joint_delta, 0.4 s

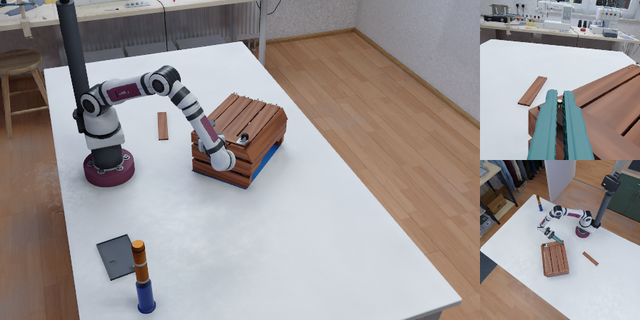R joints 48 56 89 -6 136 -27, 308 -94 182, 2 99 -15, 100 -2 1, 6. Camera -82 -1475 1144, 28 74 -61, 94 -35 2

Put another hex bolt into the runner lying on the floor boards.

R500500500500500500515
